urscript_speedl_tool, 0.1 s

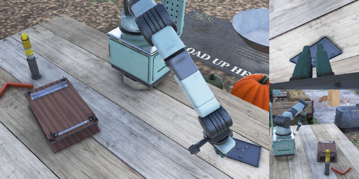R 290 807 598, 31 93 22, -56 -1 83, 14. Camera 871, -1 66 75, 100 1 0

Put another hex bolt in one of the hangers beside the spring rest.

speedl(in_tool([-0.142, -0.064, 0.115, 0.06, -0.20, 0.00]), a=5)
rq_move(218)
